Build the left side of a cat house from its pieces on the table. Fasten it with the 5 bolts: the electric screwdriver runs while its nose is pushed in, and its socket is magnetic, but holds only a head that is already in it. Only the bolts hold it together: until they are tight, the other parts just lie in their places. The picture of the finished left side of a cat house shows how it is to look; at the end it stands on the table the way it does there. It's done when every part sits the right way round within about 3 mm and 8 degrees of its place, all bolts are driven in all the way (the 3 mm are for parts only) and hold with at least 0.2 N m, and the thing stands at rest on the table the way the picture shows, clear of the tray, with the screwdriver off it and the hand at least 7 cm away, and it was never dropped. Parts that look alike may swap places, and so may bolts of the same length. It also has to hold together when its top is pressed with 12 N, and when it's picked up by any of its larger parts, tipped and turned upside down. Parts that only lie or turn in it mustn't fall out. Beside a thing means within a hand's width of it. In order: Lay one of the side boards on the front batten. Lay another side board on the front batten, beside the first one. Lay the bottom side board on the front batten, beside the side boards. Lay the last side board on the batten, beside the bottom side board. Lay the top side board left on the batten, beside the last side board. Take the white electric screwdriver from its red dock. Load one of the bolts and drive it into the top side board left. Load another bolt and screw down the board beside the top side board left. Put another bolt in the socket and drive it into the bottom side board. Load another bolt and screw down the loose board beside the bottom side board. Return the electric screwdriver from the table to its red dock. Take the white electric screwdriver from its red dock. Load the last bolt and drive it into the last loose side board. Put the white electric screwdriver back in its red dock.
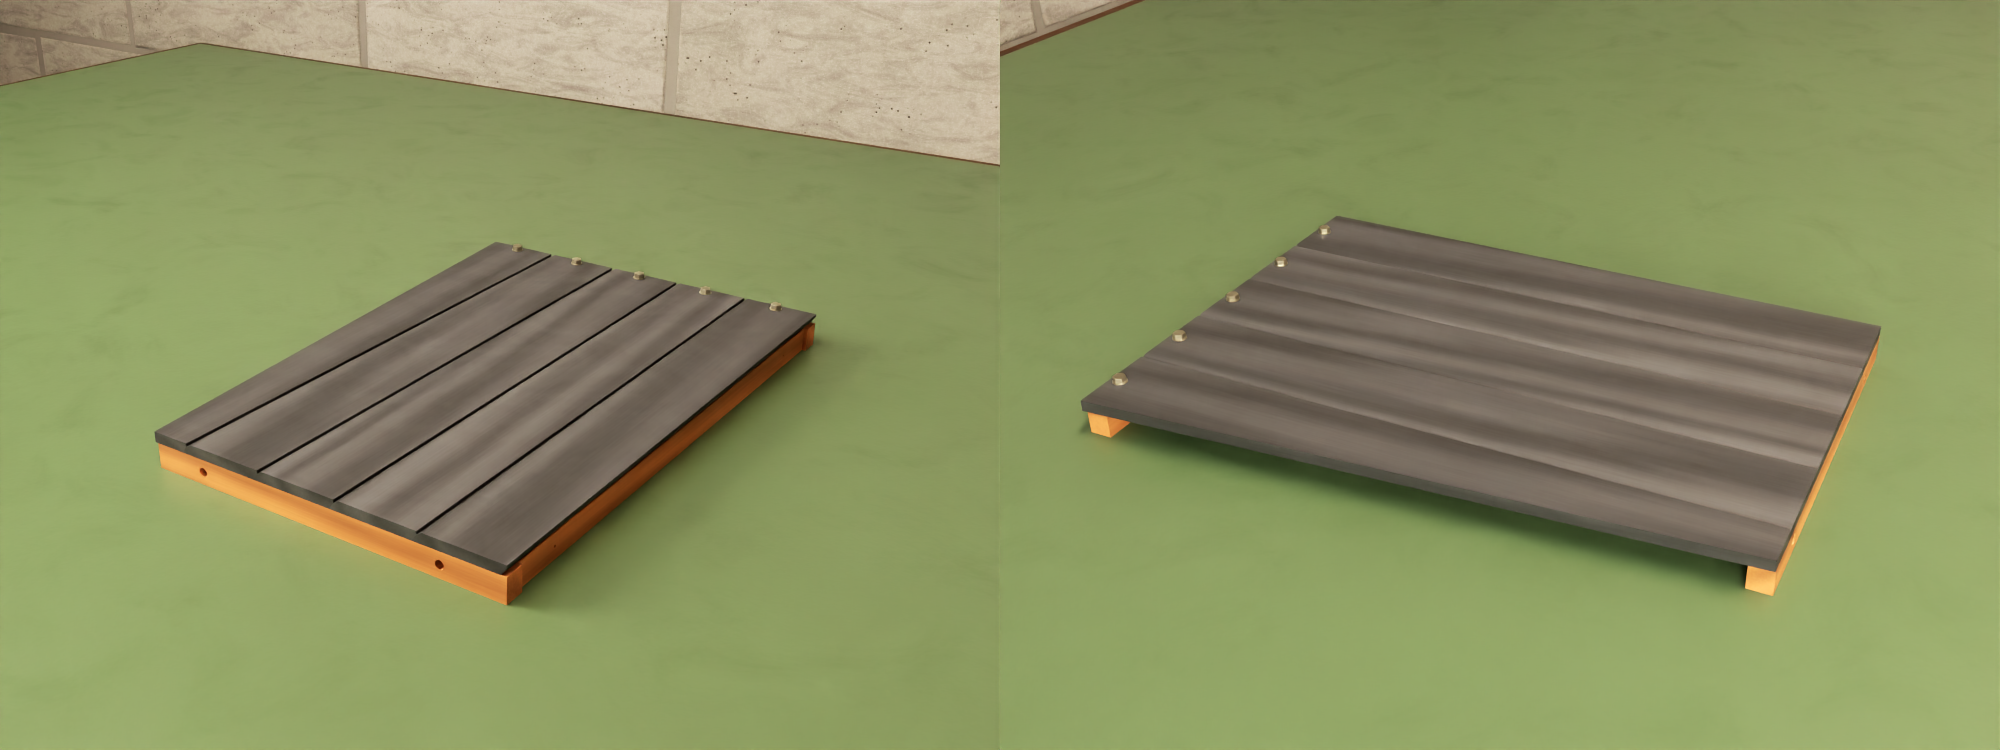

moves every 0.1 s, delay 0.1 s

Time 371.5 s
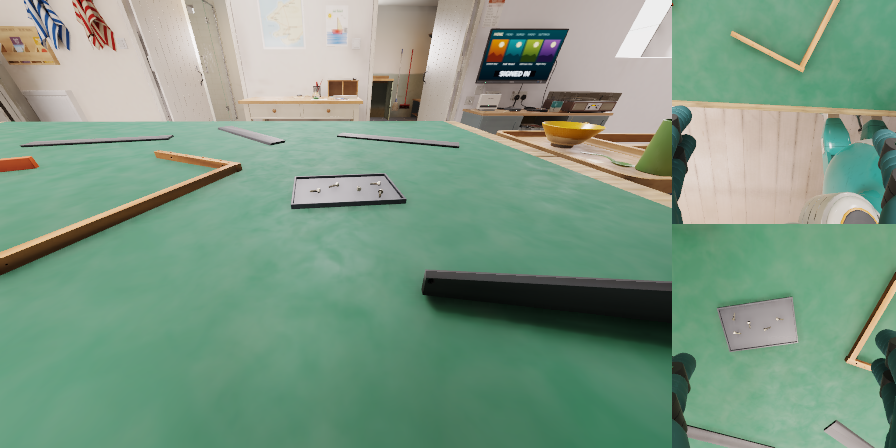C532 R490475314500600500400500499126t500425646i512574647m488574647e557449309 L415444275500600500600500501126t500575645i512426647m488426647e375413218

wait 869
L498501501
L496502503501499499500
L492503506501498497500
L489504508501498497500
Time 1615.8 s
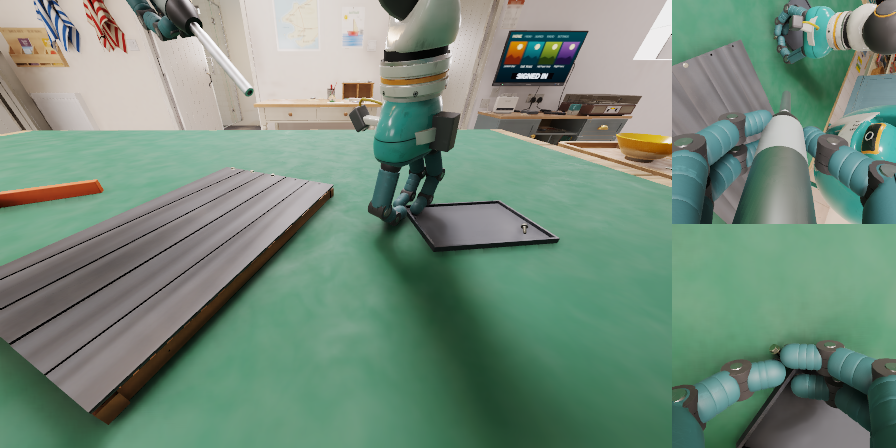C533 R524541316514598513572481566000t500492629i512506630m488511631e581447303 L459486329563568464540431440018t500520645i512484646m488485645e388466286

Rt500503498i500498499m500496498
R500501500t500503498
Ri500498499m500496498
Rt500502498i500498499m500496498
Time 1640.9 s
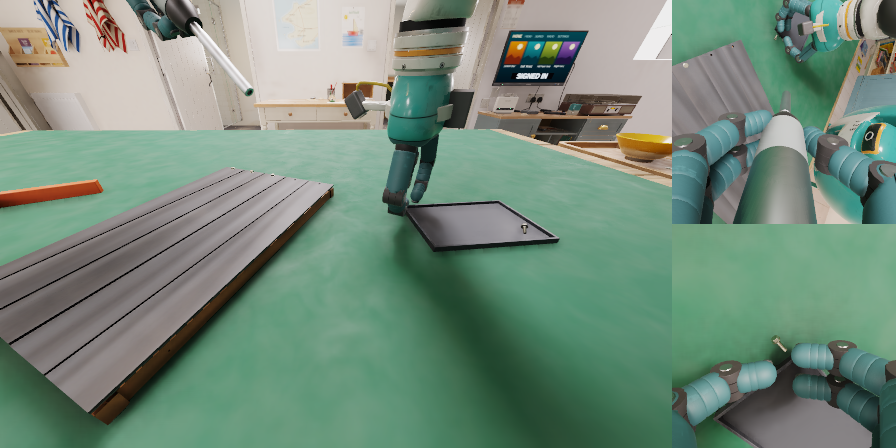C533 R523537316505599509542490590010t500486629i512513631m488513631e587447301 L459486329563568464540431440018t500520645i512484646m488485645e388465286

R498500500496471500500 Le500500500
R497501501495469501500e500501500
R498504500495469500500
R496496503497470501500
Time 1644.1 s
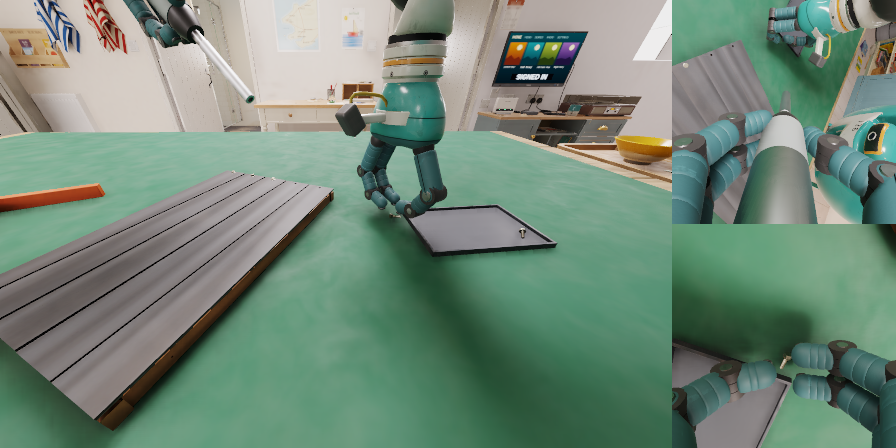C533 R521540316502600498450503586010t500486629i512513631m488513631e586451302 L459487329563568464540431440018t500520645i512484646m488485645e388466286

R500506499
R501505500
R501504500
R500504500
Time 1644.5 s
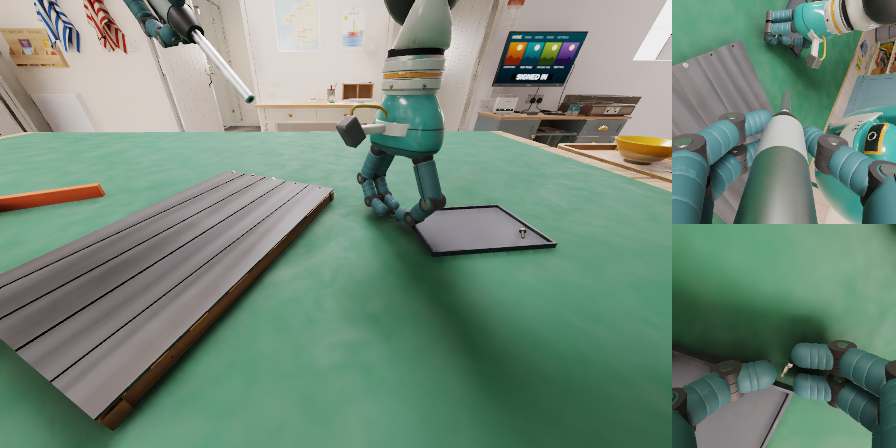C533 R521542316502600497450503586010t500486629i512513631m488513631e586453302 L459487329563568464540431440018t500520645i512484646m488485645e388466286

R500504500
R500504500
R500500500
hold
Rt500499501
hold
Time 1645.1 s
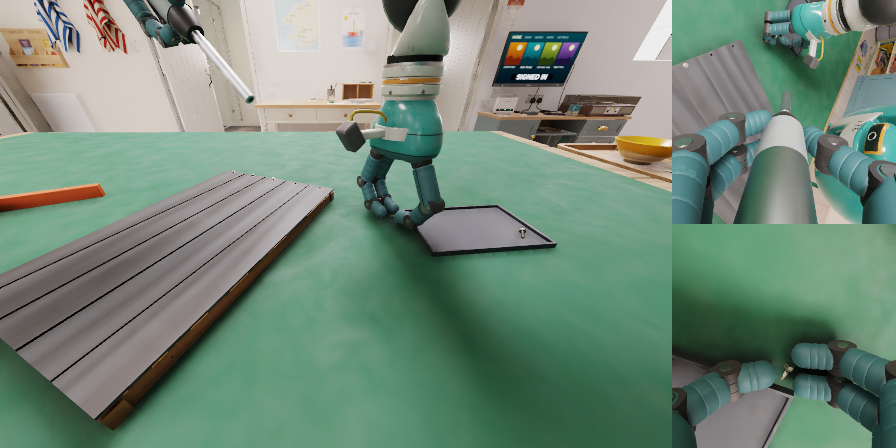C533 R521543316502600497450503586010t500486630i512513631m488513630e586453302 L459487329563568464540431440018t500520645i512484646m488485645e388466286

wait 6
R500501500t500505500i500495500m500495500
R500502501
R501503501t500505500i500495500m500495500
R501503501t500504500i500495500m500495500
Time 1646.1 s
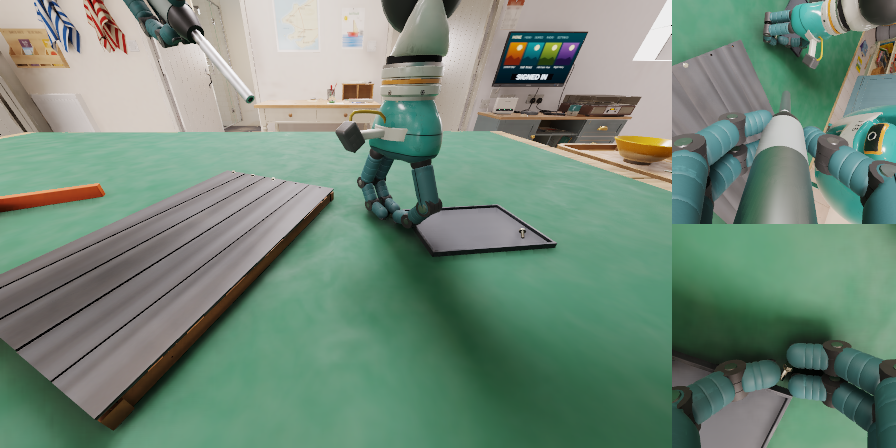C533 R521543316502600497450503586001t500490629i512509630m488509630e585453302 L459487329563568464540431440018t500520645i512484646m488485645e388466286

Rt500504500i500495500m500495500
Rt500501500i500499500m500499500
Rt500501499i500499500m500499500
Rt500503498i500497499m500497499
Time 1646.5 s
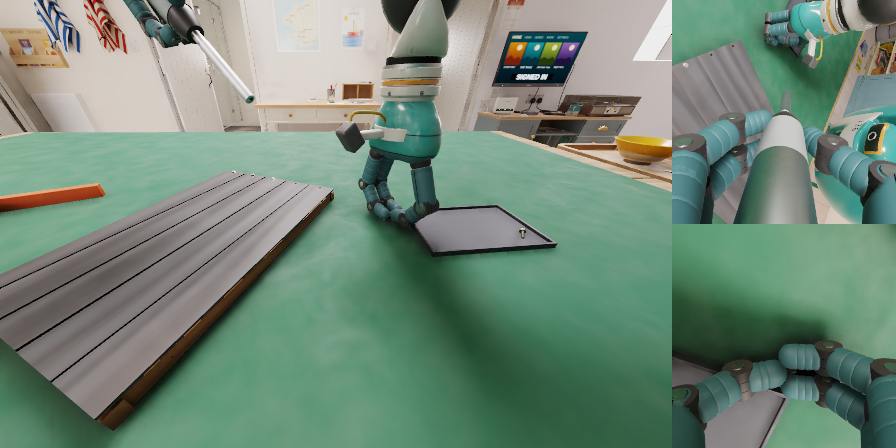C533 R521543316502600498450503586000t500493629i512505630m488505630e586454302 L459487329563568464540431440018t500520645i512484646m488485645e388466286

Rt500504497i500496498m500496498
hold
hold
Ri500498499
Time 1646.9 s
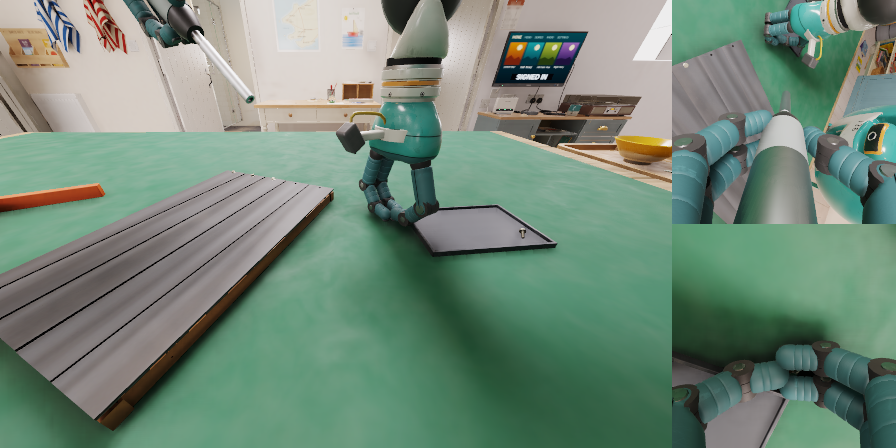C533 R521543317502600498450503586000t500494628i512503629m488504629e586454302 L459487329563568464540431440018t500520645i512484646m488485645e388466286

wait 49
R501497499
R501491499
R504487499500497501500
R510486496501493501500
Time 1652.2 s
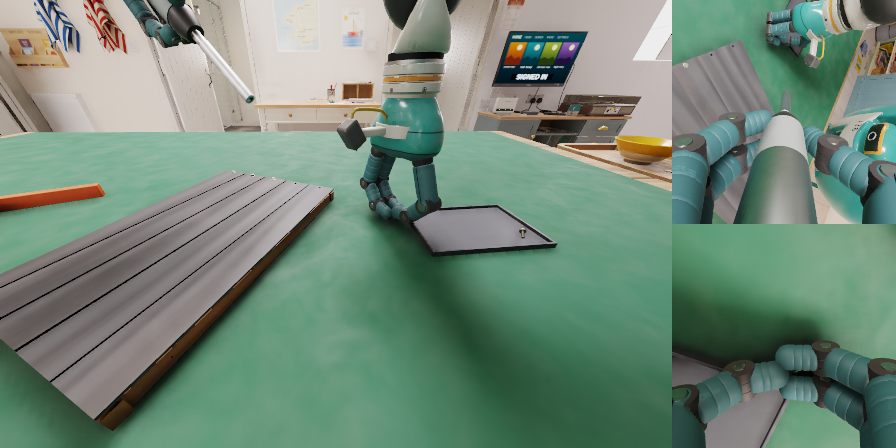C533 R521541316502600498449503586000t500494628i512503629m488504629e587452301 L459487329563568464540431440018t500520645i512484646m488485645e388466286

R521490492502489502500
R530496489502484502500
R532501488502483502500
R527504490502485502500
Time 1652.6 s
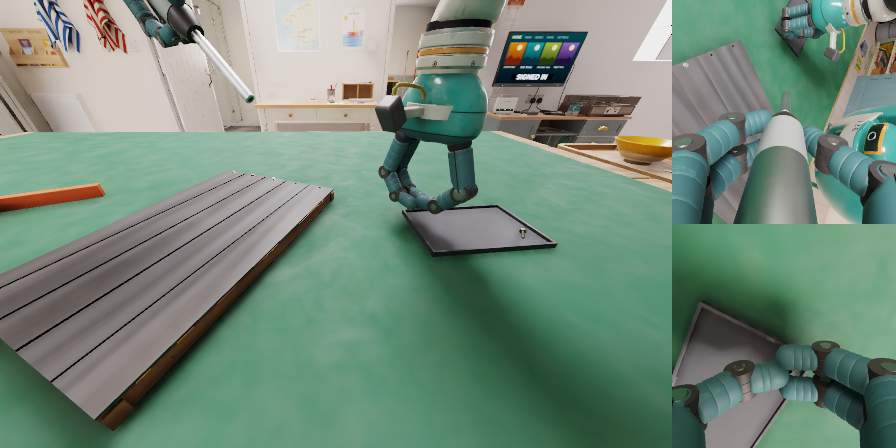C533 R531538313499600501433499575000t500494628i512503629m488504629e600450295 L459487329564568464540431440018t500520645i512484646m488485645e388466286

R518506494502490501500e517499489
R508509498
R502507500500499500500
R500504500
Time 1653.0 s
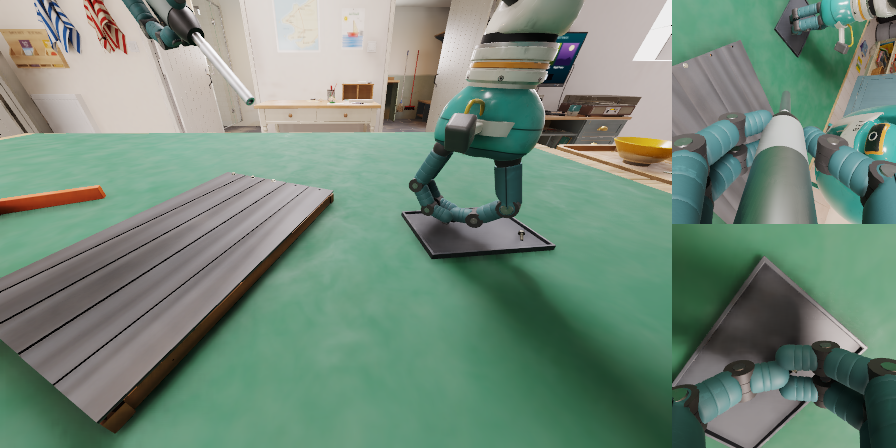C533 R537542307498600503425496566000t500494628i512503629m488504629e604451290 L458488325564568465541431440018t500520645i512484646m488485645e387467282

R500500500
hold
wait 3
R500501500
R500502500
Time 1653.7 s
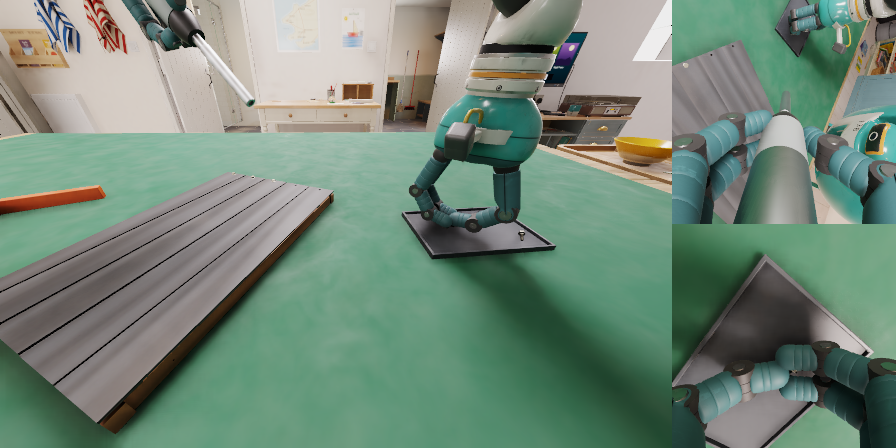C533 R537542308497600503425496565000t500494628i512503629m488504629e604451290 L459488325564568465541431440018t500520645i512484646m488485645e388467282

R500503500
R500503500
R501503500
R501504500
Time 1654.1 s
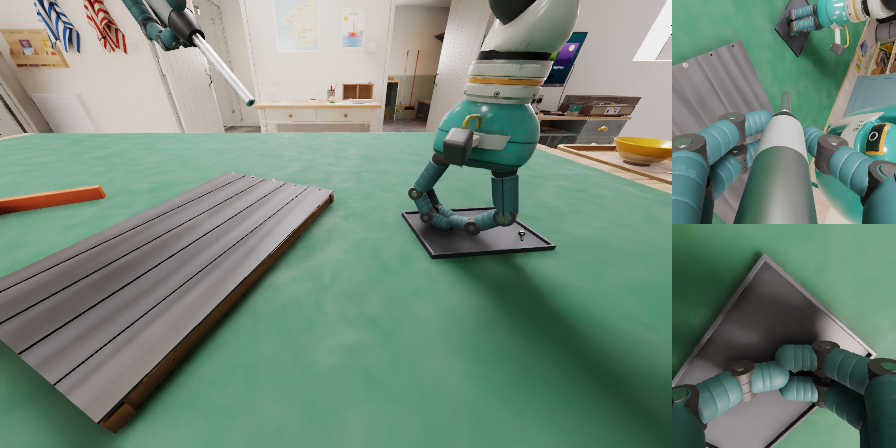C533 R537543308498600503425496565000t500494628i512503629m488504629e604452290 L459488325564568465541431440018t500520645i512484646m488485645e388467282

hold
R500500500t500502499m500498499
Rt500501500i500499500m500499500
hold
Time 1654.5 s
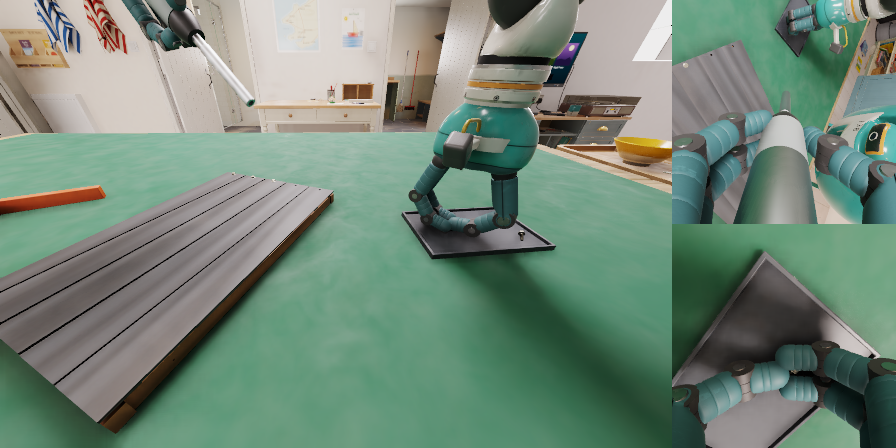C533 R537544308497600503425496566000t500494628i512503629m488504629e604452290 L459488325564568465541431440018t500520645i512484646m488485645e388467282

hold
hold
Ri500499500
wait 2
Rt500501500i500501500
Rt500497500i500504500m500503500
Rt500493501i500508501m500508501
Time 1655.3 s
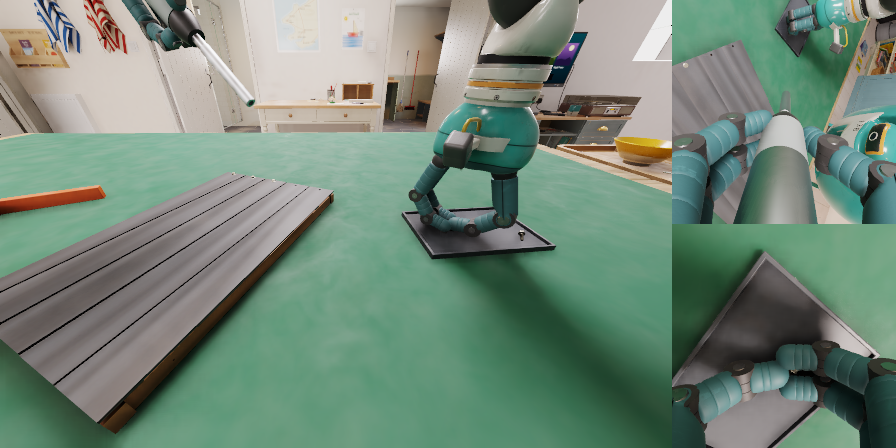C533 R537544308497600503425496566000t500494628i512505630m488504630e604452290 L459488325564568465541431440018t500520645i512484646m488485645e388467282

Rt500492501i500508501m500509501
Rt500493502i500507501
Rt500494502i500505501m500505501
Rt500495502i500504501
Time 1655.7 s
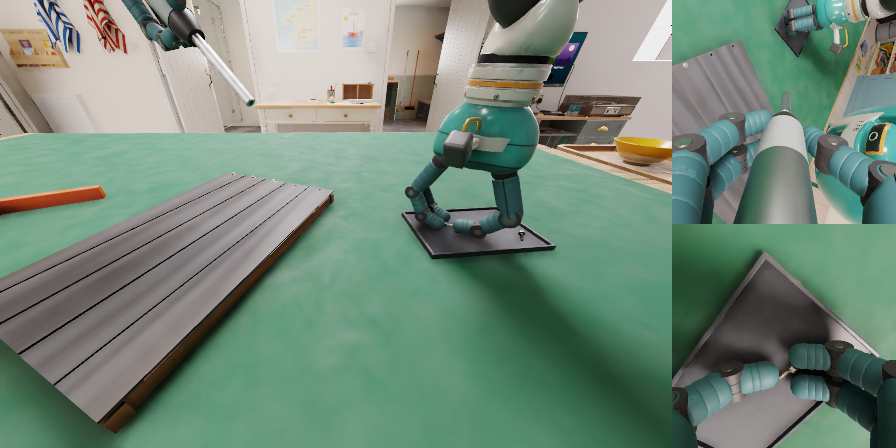C533 R537543308497600503425496565009t500487628i512512630m488513630e604452290 L459488325564568465541431440018t500520645i512484646m488485645e388467282

Rm500503501
hold
Rm500501500
Rt500498502m500499500
Rt500501500i500499499m500499499 Lm500522489
Rt500503499i500497499m500497499
Rt500505498i500495498m500496498
Rt500505498m500496498
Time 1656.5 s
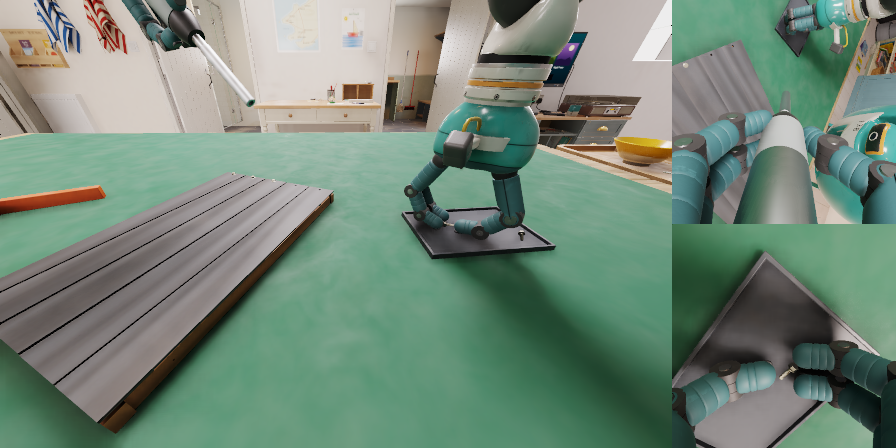C533 R537544308498600503425497566008t500487628i512512630m488512630e604452290 L459488325564568465541431440018t500520645i512484646m488485645e388467282

R500498500m500497499
R500500500t500497502i500502501m500502501
Ri500503502m500503502
hold
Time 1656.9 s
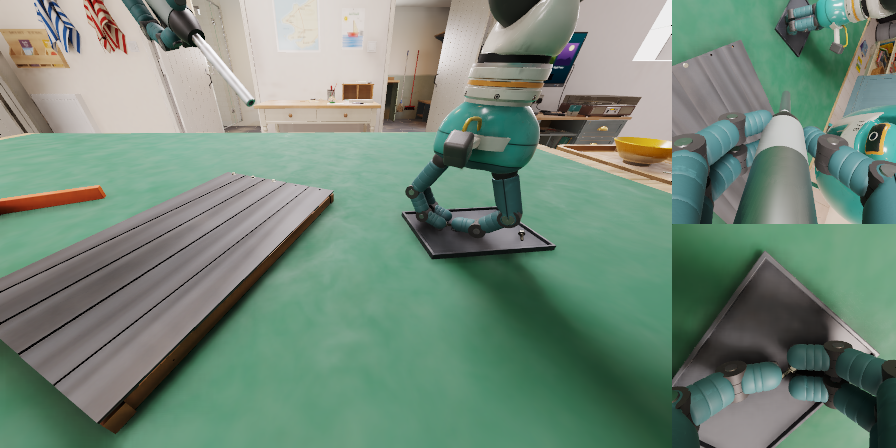C533 R537544308497600503425496565006t500488628i512511630m488512630e604452290 L459488325564568465541431440018t500520645i512484646m488485645e388467282

Rt500497502
Ri500502501
Rt500497502
hold
Rt500497502 Lt500473487
hold
Rt500497502
hold
hold
Rt500498503
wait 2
Rt500497502
Rt500497502
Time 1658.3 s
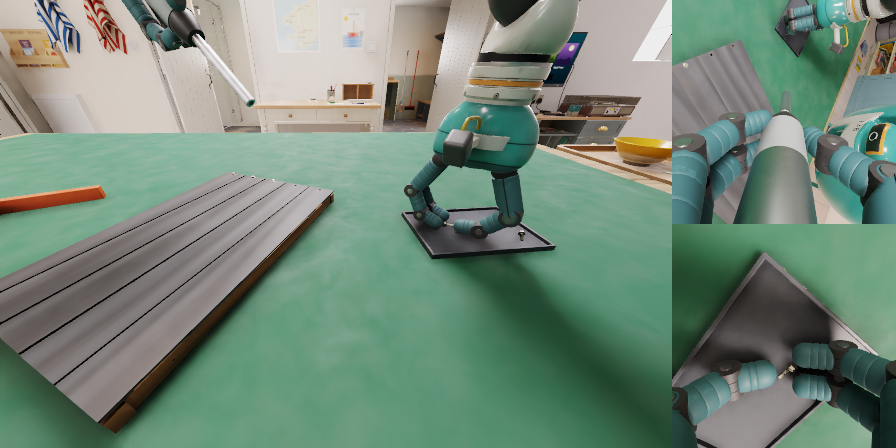C533 R537543308498600503425496565010t500486630i512513631m488513631e604452290 L459488325564568465541431440018t500520645i512484646m488485645e388467282

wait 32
R500501499
R500495499
R500489499500501500500
R500486500500506500500t500501500
R500488500500512500500t500502499
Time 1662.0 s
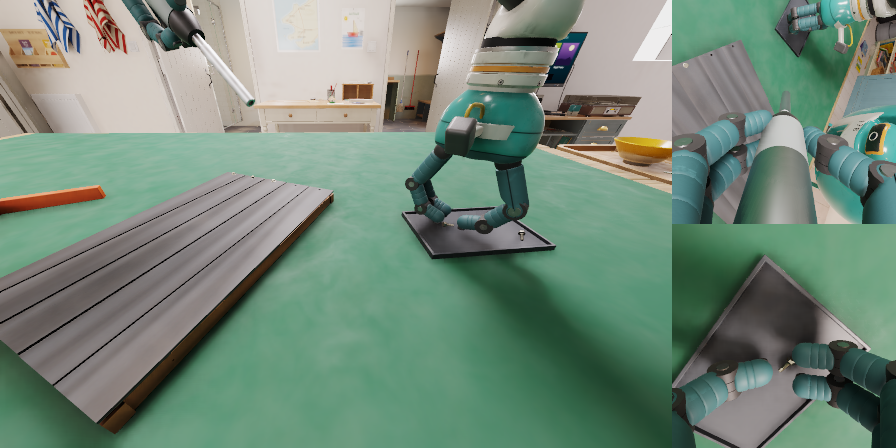C533 R537539307498600503427497568012t500484631i512513631m488513631e604450289 L459488325564568465541431440018t500520645i512484646m488485645e388467282

R501491500500519500500t500502498
R502494500500526500500
R502495500499530500500e500496499
R502496500499531500500
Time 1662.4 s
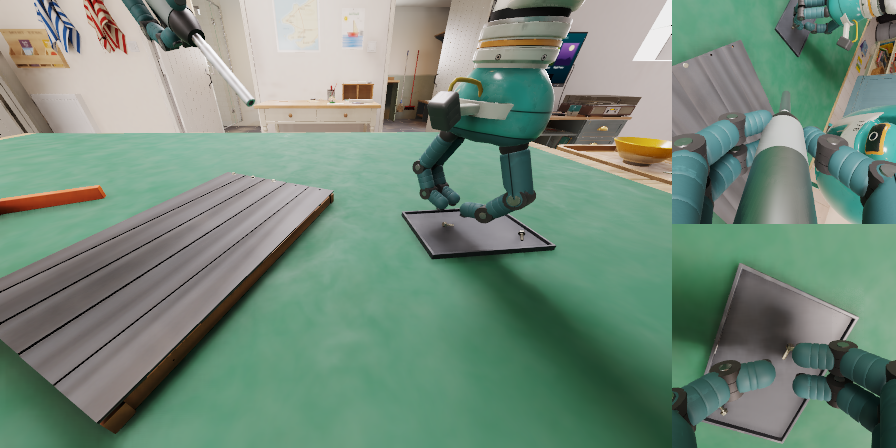C533 R538536307499600503456497590010t500486629i512513631m488513631e605449288 L459488325564568465541431440018t500520645i512484646m488485645e388466281

R501496500500531500500
R502496499500532500500
R502494500500532500500
R502494500500532500500e499495499
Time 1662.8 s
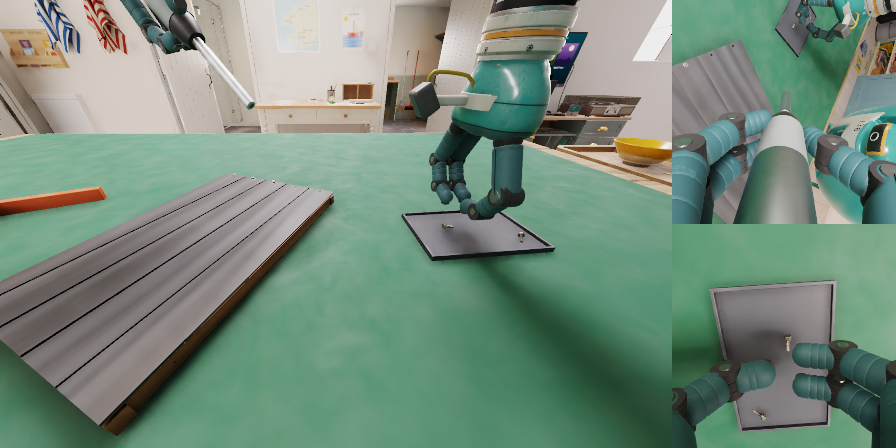C533 R538535307500600503502497600010t500486629i512513631m488513631e606449288 L459489325564568465541431440018t500520645i512484646m488485645e388467281

R501495500500532500500 Le500501500
R501496500500531500500e499496500
R502497500500531500500
R501496502501530500500
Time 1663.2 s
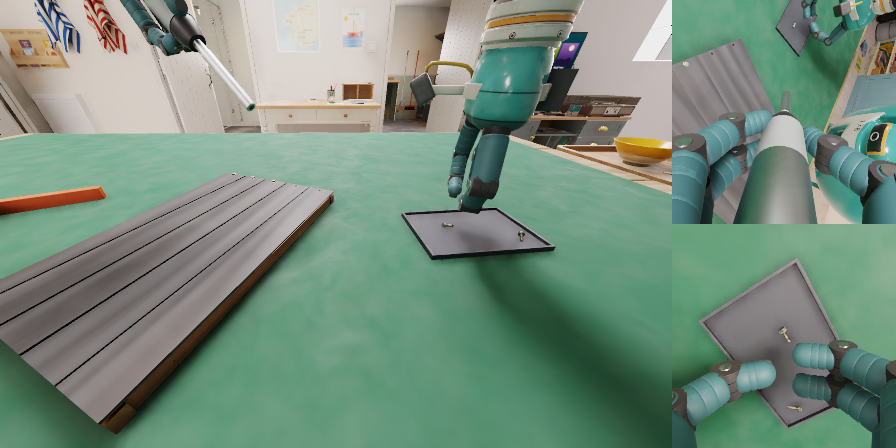C533 R539532308501600503547497588010t500486629i512513631m488513631e605447287 L459489325564568465541431440018t500520645i512484646m488485645e388467282

R501509500500524499500
R501518500500516499500
R501519500500508500500
R500515499
